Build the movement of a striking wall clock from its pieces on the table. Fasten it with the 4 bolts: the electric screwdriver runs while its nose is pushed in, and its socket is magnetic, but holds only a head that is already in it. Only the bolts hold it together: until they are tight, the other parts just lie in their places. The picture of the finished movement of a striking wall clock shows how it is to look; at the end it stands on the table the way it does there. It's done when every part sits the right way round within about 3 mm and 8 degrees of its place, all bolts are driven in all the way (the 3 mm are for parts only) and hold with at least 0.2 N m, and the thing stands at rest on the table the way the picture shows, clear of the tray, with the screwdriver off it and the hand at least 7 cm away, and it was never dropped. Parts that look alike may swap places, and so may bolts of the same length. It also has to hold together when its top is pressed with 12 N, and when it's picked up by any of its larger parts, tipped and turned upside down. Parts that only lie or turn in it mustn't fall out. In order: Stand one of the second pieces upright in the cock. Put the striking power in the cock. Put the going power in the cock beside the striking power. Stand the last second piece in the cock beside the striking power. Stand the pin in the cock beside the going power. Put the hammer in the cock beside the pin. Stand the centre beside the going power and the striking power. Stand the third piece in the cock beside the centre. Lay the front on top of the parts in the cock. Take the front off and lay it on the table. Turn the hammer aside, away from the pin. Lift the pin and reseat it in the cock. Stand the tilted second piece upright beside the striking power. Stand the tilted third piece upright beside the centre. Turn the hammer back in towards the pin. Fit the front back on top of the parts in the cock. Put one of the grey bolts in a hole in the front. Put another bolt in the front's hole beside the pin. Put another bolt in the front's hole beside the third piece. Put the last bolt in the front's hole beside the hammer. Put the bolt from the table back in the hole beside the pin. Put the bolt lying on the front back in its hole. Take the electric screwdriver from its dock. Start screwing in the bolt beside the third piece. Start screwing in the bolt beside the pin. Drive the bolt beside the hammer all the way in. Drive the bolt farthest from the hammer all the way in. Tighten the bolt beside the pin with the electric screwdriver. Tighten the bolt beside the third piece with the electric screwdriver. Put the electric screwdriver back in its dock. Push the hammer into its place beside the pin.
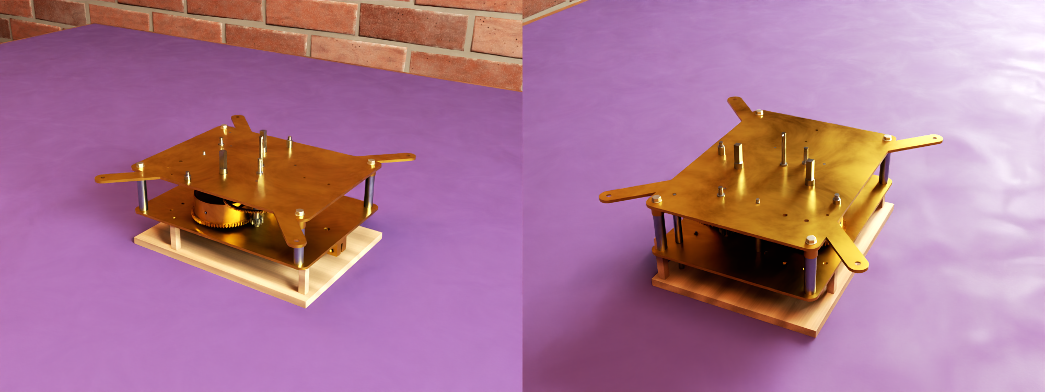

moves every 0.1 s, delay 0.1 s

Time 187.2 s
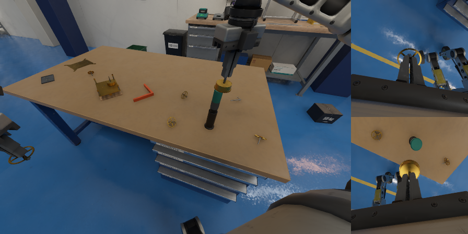C545 R539548342500600500594500534004e597516307 L398578292501600500600499494004e374535224 E480545

R479500505500496500500 L487500482500495500500 B503500543
R476499505500495499500 L487500480500495500500 B503500554
R477499504500495500500 L488500481500495500500 B503500563
R480500503500495500500 L490500483500496500500 B504500569
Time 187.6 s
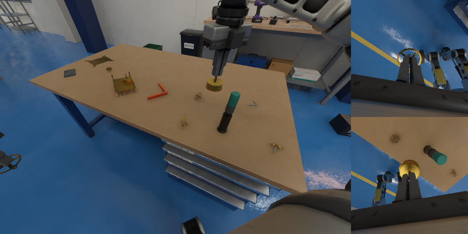C545 R531548344500600500592500539004e591515311 L393578285501600500600499501004e373534216 E480545

R485500503500496500500 L492500486500497500500 B504501573
R489500502 L494500490499497500500 B504501575
R493499501501499500500 L496500493 B504500574
L499500497 B504500571
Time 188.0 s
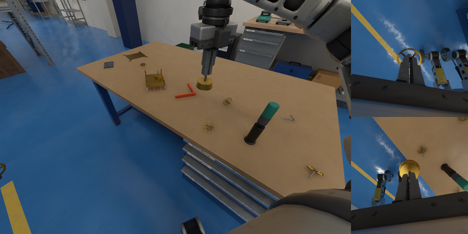C545 R524548345500600499590500544004e585515314 L390578279501600500600499506004e373533209 E480545

R503499500 L503500502500501500500 B504500566
R507499499500501501500 L504500506 B503500559
R512500498500503501500 L505500510500502500500 B502500550
R516500497500504500500 L507499514500504500500 B502500538
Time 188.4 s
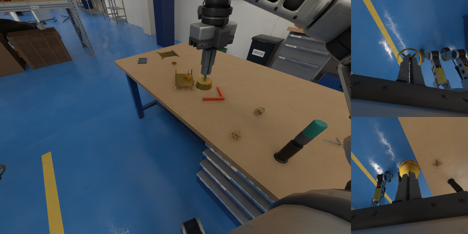C545 R525548345500600500590500544004e586515314 L390578279501600500600499506004e373533210 E480545

R519500496500504500500 L510499517500505500500 B502500526
R522500495500505500500 L512500520500505500500 B501500513
R524499494500505500500 L513500520500505500500 B503500504
R521499495500505500500e516500489 L512500517501505500500 B511500500
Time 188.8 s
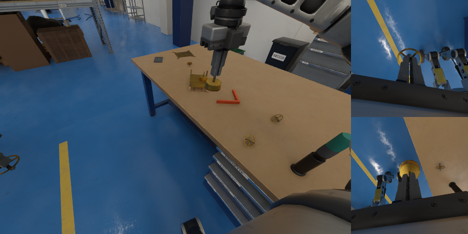C545 R532548343500600500592500538004e593516310 L394578286502600499600498499004e374534218 E480545

R513500497 L508500512 B522500500
R505501500 L503501507500501500500 B532500501
L500501503 B542500502
R500500500499501500500 B550500502
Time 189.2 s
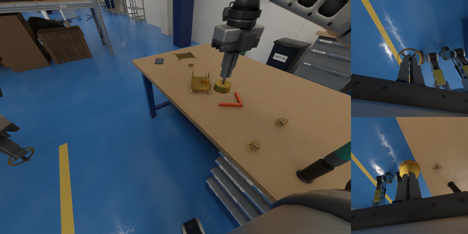C545 R539549342500600500594500534004e597517307 L398578292501600500600499495004e374535224 E480545

B557500501
R500500501 B562500501
B565500502
R499500501 B566501503
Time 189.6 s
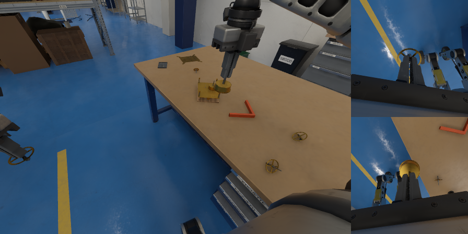C545 R539549342500600500594501533004e597517307 L398578292501600500600499494004e374535224 E480545

B565501502
B563500502
R501499499 B559500502
L501500500 B553500502
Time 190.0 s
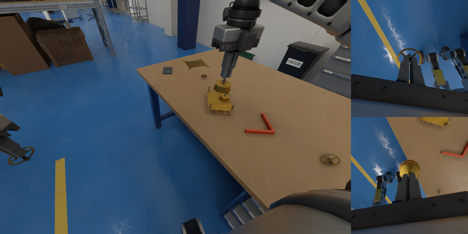C545 R539549342500600499594500533004e597517307 L398578292501600500600499494004e374535224 E480545

R501499499 B546500501
B537500501
B528500501
B517500500
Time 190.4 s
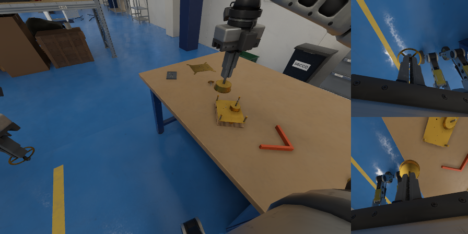C545 R539549342500600499594501533004e598517306 L398578292501600500600499494004e374535224 E480545

R501499498 L501499500 B507500500
hold
hold
hold
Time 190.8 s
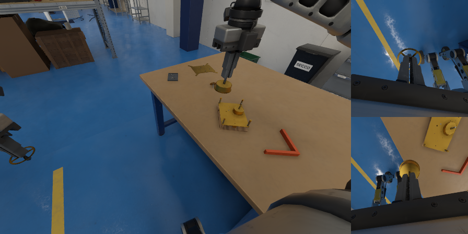C545 R539549342500600499594501533004e598517307 L398578292501600500600499494004e374535225 E480545

hold
hold
hold
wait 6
R502502502500503500500
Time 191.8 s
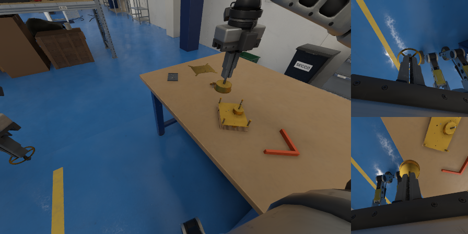C545 R539549342500600500594501533004e598517307 L398578292501600500600499494004e374535225 E480545

R505507505500510500500
R507511508500515500500
R508513510500517500500
R508514511500518500500
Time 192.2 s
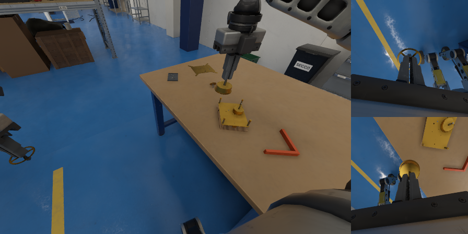C545 R541552344500600499598501521004e598518306 L398578292501600500600499494004e374535225 E480545

R509515511500518500500
R510515510501518500500
R510515510501518500500
R510515510500518500500
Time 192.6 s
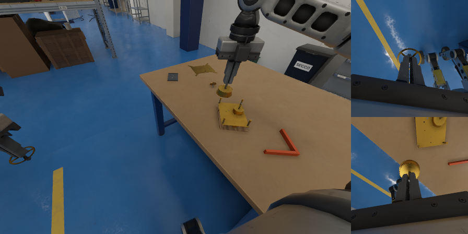C545 R545558348499600500600501494004e600521305 L398578292501600500600499494004e374535225 E480545

R509514510500518500500
R509514509500519500500
R508513509500518500500
R508513510500518500500
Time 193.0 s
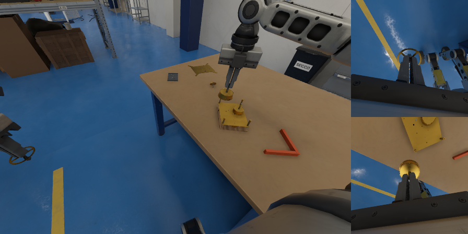C545 R549565353499600500594500466004e601523305 L398578292501600500600499494004e374535225 E480545

R508513511500518500500e500500500
R508514511500518500500
R507513511501518500500
R507514511500518499500
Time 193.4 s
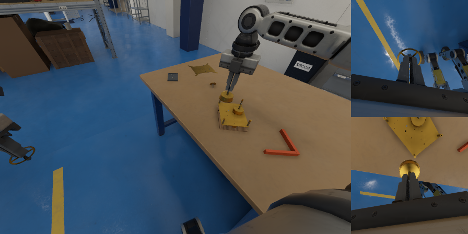C545 R552571358499600500581500441004e601524305 L398578292501600500600499494004e374535225 E480545

R507513511500518500500
R508513511501518500500
R509513511501518500500
R509514511500518500500
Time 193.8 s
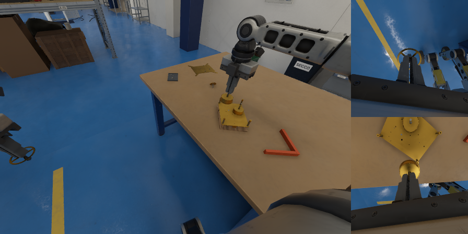C545 R556577362500600500562500421004e600526306 L398578292501600500600499494004e374535225 E480545

R509514510500518500500
R509514509500518500500
R510514510500518500500
R510514511500518500500
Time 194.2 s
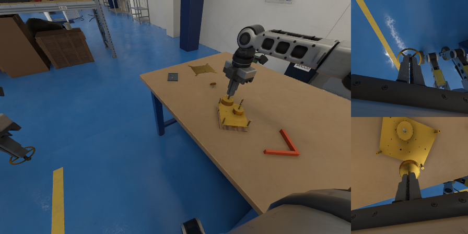C545 R560584367500600500538500407004e599528307 L398578292501600500600499494004e374535225 E480545

R509513511501518500500
R509513510501519500500e496501503
R509513510500518500500 Le500500500
R508512509500517500500e494503504
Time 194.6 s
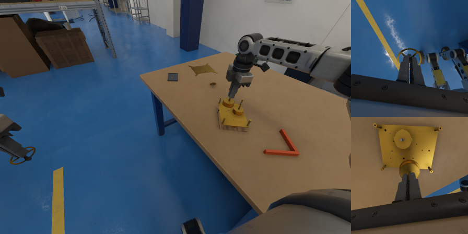C545 R564591372500600500510500401004e598531308 L398579292501600500600499494004e374536224 E480545

R507512508500515500500 Le500504501
R505507507501511500500e497499503
hold
hold
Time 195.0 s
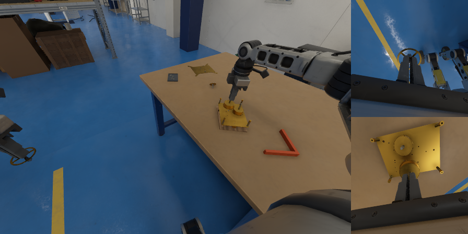C545 R567595375500600500488500401004e595532309 L398578292501600500600499495004e374536225 E480545

R500499499500500500500
hold
hold
hold
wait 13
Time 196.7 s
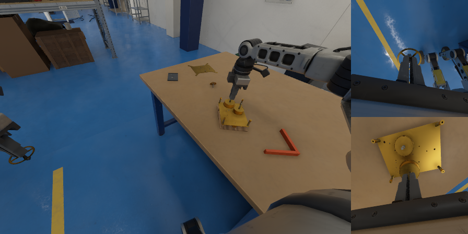C545 R567594375500600501487501401004e596531309 L398578292501600500600499494004e374536225 E480545

R500502500
R499507500
R499512500
R499515500
R500515500
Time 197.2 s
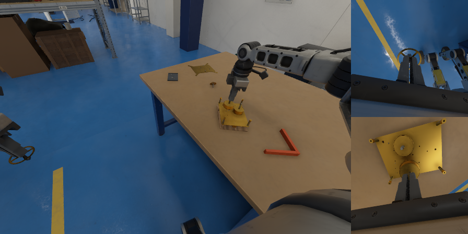C545 R567597375500600501487501401004e595532310 L398578292501600500600499494004e374536225 E480545

R501512500
R501507501
hold
hold
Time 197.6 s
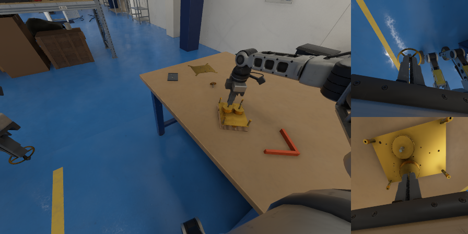C545 R567603376500600501487501401004e594534310 L398578292501600500600499494004e374536225 E480545

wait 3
R500500500
R500501500499500500500
R500503500
R500503500
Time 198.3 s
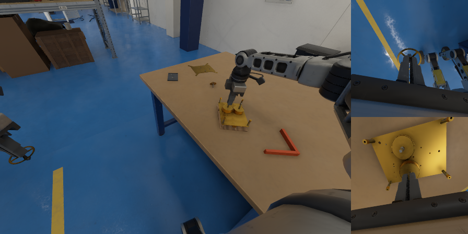C545 R567603376500600500487500401004e594534310 L398578292501600500600499494004e374536225 E480545

R501503500
hold
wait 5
R501502501
R501502502
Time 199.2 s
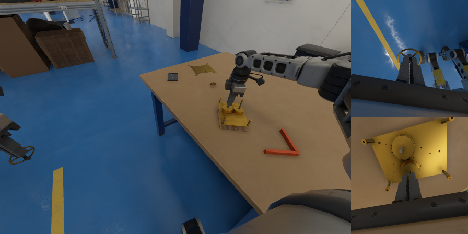C545 R567604376500600500487500401004e594535311 L398578292501600500600499494004e374536225 E480545

R500502501
hold
R499500500
R499500499
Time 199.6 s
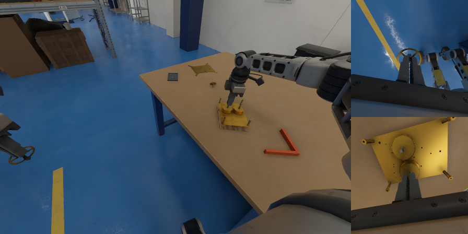C545 R567604376500600500487500401004e593535311 L398578292501600500600499494004e374536225 E480545

R500500498
hold
R501500499
hold
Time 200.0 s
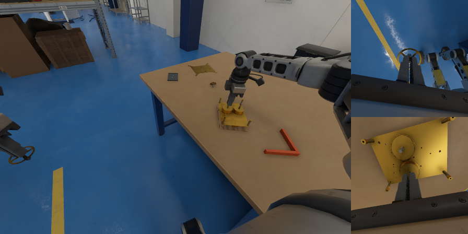C545 R567604376500600500487500401004e594535310 L398578292501600500600499494004e374536225 E480545

R501500500
hold
hold
R500501499
hold
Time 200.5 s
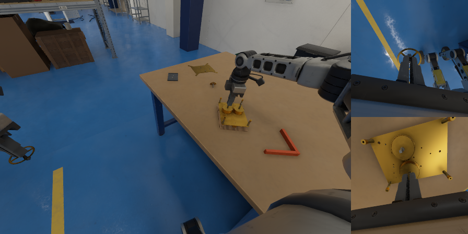C545 R567604376500600500487500401004e594535310 L398578292501600500600499494004e374536225 E480545

hold
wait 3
R500501500500500500514
R500501500500500500510
hold
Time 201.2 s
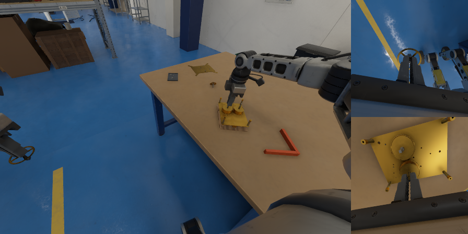C545 R567604376500600500487500401018e594535310 L398578292501600500600499494004e374536225 E480545

hold
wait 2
R500499500
R500494500
R500487500
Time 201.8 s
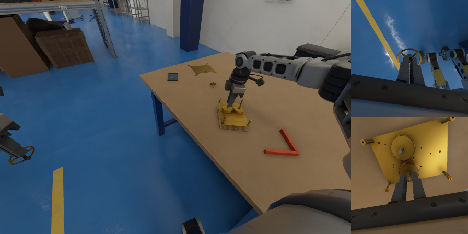C545 R567604376500600500487500401014e594535310 L398578292501600500600499494004e374536225 E480545

R500481500
R500477500
R500474500
R500472501
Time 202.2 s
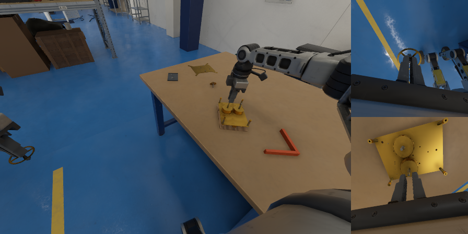C545 R567597376500600500487500401014e595532310 L398578292501600500600499494004e374536225 E480545

R500480501
hold
hold
hold
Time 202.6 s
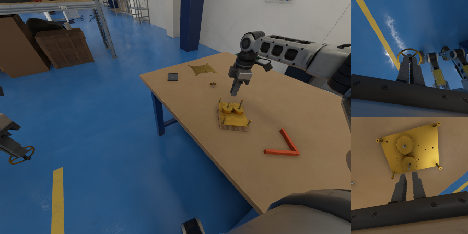C545 R567589376500600500487500401014e595530310 L398578292501600500600499494004e374536225 E480545

hold
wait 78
R500497500
R500488500
R500480500
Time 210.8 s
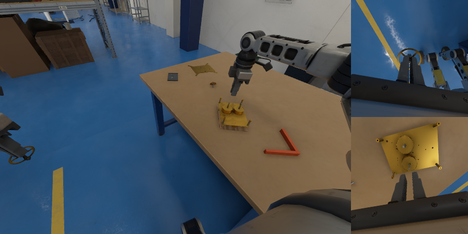C545 R567588376500600500487500401014e595530310 L398578292501600500600499494004e374536225 E480545

R501478500e499489500
R501481500 Le500498500
R500489500e499496500
Le500497499
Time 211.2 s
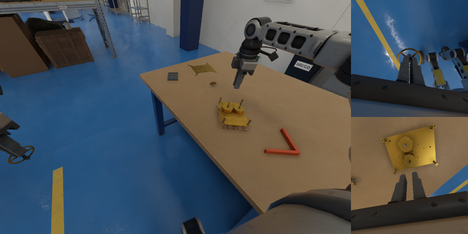C545 R567579376500600501487500401014e595525309 L398577292501600500600499494004e374536225 E480545

R501502500499500500500e500503501
R500500500
hold
hold
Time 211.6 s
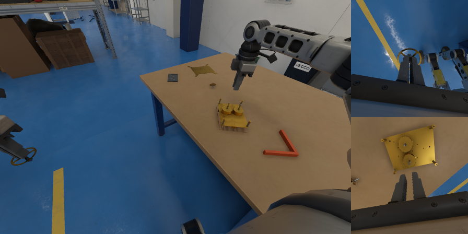C545 R567581376500600500487500401014e595527310 L398579292501600500600499494004e374536225 E480545

hold
hold
R502500499 L501500501 B500500496
R506500498500501500500 L503500504500501500500 B499500489
R511500496500502500500 L506500508500502500500 B498500482
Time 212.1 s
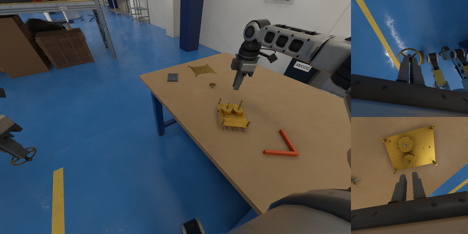C545 R568581376500600500487500401014e596527309 L398579292501600500600499495004e374536225 E480545

R515500494500503500500 L507499510500503500500 B498500475
R517500492500503500500 L507500510500503500500 B498500469
R516500492500503500500 L508500511500503500500 B498500462
R516500493500503500500 L509500511500503500500 B497500456
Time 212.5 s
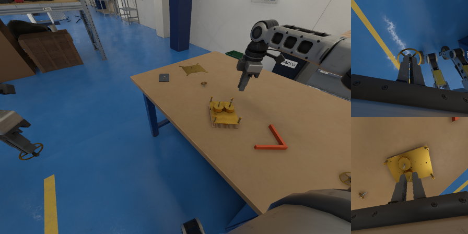C545 R574581373500600500483500401014e600528306 L401579296502600500600498491004e375536229 E480545

R516500493500503500500 L509500510500503501500 B496500450
R515500492500503500500 L508500509500503501500 B496500444
R514500492500503500500 L508499509501503500500 B496501439
R513500493 L507499509 B495501434
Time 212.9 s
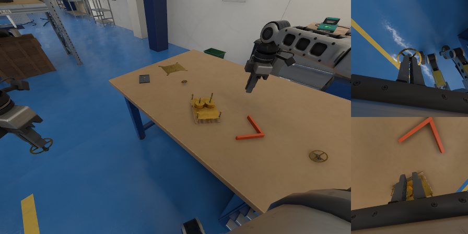C545 R580581370500600500479500402014e604528302 L404579301501600500599499486004e377537235 E480545

R511500494500502500500 L506499508500502500500 B495500430
R511500494 L507500506500502500500 B495500427
R510501495500502500500 L506500506500502500500 B495500424
R508500495500502500500 L504500505 B494500421
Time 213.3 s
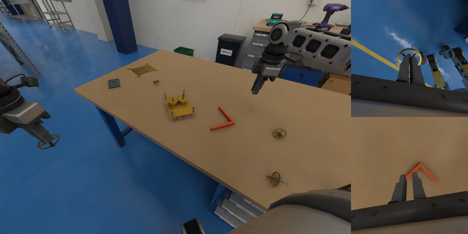C545 R585581367500600500476500403014e607528299 L407579304501600500599499483004e379537239 E480545

R507499496 L504500504500501500500 B494501419
R506500497499501500500 L504500504501502500500 B494501418
R504500498 L502500503 B494501417
R503500498500501500500 L502500502 B494500416
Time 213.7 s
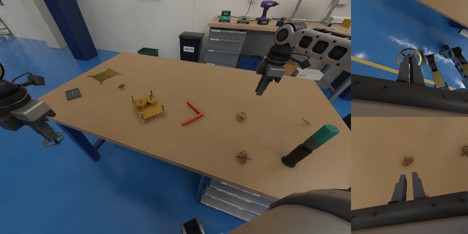C545 R589581366500600500474500404014e609528297 L409579306501600500598499481004e380538241 E480545

B495500417
B495500418
R498500501 L499500499 B494501420
R497500502500499500500 L498499498 B494501422
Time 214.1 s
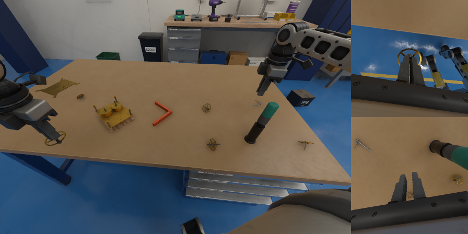C545 R590581365500600500473500404014e610528296 L410579307501600500598499480004e380538242 E480545

R496500502 L497499496500499500500 B495500425
R494500503500499500500 L496500496 B495500428
R493500504500499500500 L496501496500499500500 B495500432
R492499504500498500500 L495500495500498500500 B495500436
